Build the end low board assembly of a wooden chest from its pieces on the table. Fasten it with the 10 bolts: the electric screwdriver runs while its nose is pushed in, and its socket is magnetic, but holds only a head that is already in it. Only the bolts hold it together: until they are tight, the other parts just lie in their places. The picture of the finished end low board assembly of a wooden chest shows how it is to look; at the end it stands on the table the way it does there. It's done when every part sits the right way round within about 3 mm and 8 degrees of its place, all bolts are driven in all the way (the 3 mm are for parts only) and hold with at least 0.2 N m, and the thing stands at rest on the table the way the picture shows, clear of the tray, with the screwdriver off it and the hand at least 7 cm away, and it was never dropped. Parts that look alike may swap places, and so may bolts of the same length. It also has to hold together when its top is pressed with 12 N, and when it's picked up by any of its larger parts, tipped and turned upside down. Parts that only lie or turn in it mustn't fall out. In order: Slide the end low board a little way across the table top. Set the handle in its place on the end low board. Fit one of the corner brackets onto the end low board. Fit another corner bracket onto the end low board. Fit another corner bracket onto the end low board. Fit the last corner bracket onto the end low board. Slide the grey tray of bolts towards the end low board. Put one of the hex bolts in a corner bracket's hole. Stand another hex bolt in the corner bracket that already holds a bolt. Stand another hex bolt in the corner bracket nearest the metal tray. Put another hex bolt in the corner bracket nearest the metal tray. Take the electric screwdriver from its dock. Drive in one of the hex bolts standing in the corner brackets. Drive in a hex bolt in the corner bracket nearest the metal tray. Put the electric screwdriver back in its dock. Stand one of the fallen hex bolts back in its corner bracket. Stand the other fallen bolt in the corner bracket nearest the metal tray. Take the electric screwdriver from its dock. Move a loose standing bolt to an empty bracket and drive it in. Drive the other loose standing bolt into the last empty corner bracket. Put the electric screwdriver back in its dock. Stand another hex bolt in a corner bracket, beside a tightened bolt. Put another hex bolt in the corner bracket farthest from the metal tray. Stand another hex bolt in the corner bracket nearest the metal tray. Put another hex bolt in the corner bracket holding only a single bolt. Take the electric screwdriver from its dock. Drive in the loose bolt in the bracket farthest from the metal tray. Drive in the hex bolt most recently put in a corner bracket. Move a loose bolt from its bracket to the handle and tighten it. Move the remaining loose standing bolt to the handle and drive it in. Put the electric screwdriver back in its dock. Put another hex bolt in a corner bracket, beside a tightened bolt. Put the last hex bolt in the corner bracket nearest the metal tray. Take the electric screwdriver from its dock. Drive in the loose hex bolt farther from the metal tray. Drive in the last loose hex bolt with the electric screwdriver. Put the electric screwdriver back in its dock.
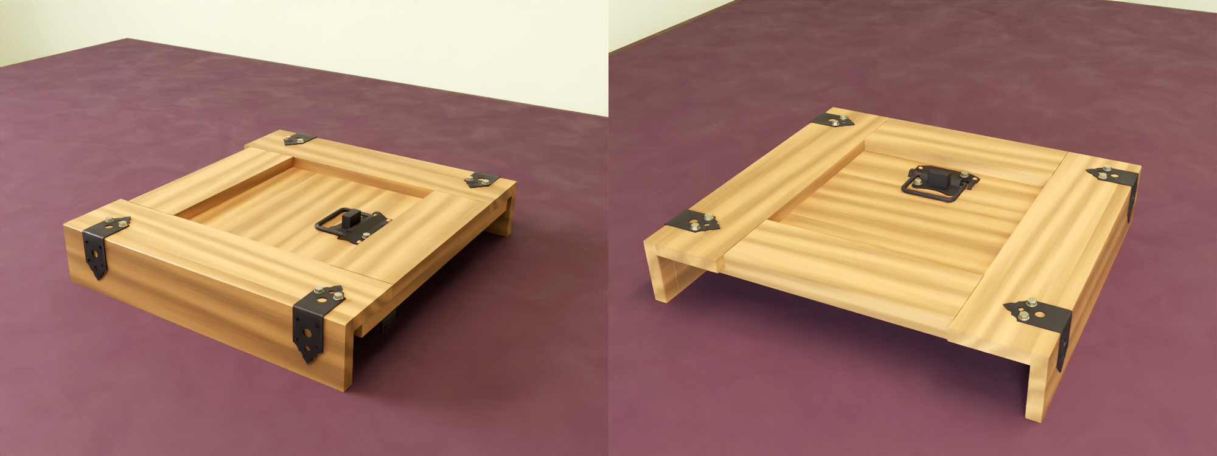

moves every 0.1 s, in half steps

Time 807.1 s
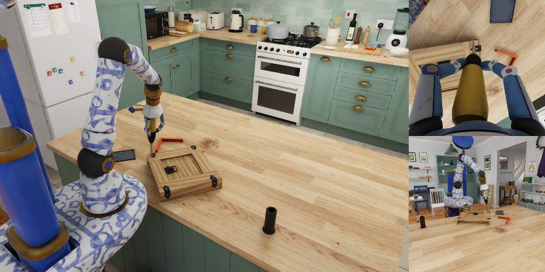C530 R440667559488598515523488597029t500469646i516507646m483509646e432557479

R499498496506462495500
R499500496504462496500
R500500497503464494500
R501498499503464494500
R500498500503462494500
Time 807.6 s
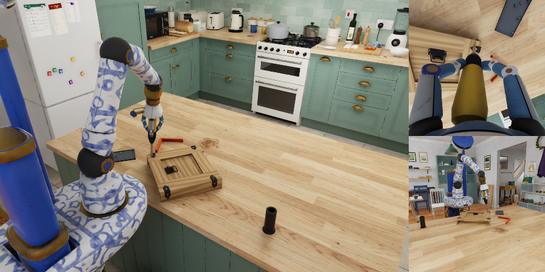C530 R439667558487598515488483598029t500469646i516507646m484509646e434557478

R499498501504462496500i473476476
R499500501506462495500
R497500500504462493500
R497496500504464493500
R496496498503464494500
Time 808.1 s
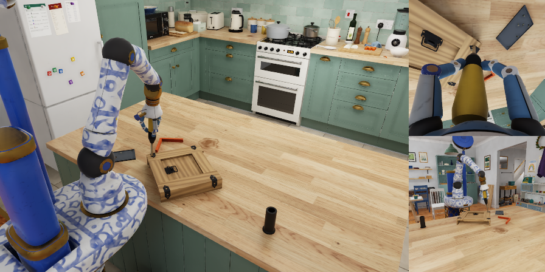C530 R437667558487598515454481587029t500469646i516507646m484509646e436558478

R497498497504462496500m531476473
R499500496506462495500
R499498496504472496500
Rm530476473
hold
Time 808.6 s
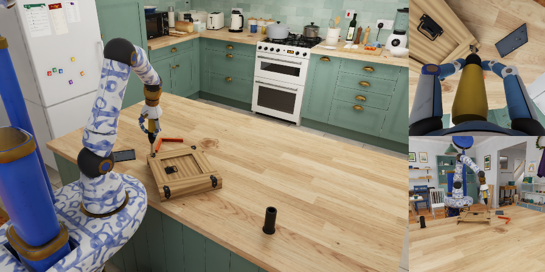C530 R436667557486598515435480573029t500469646i516507646m484509646e437558477

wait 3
R501496499
R500492497
R500490497499498499500i473477476
R499488501
R496488507494500497500
